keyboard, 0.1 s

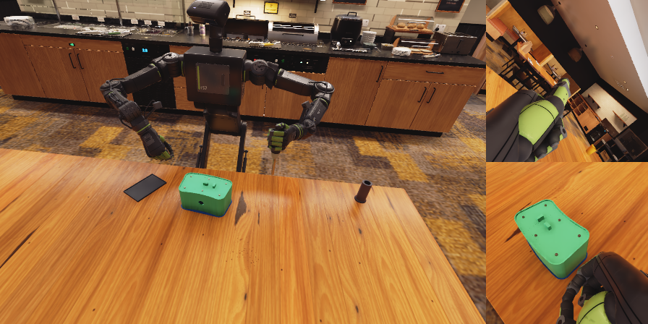R -258 597 847, 45 78 43, 33 31 -89, 0, tips 18 40 106, 19 50 108, 7 43 69, -10 41 62, -21 39 57. L 84 437 775, -100 -8 -6, -7 14 99, 0, tips 55 -100 78, 22 -39 74, 5 -35 72, -11 -33 71, -29 -46 78. Base. Camera 748, 3 59 80, 100 -5 0

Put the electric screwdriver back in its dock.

L> d23 s3 q4
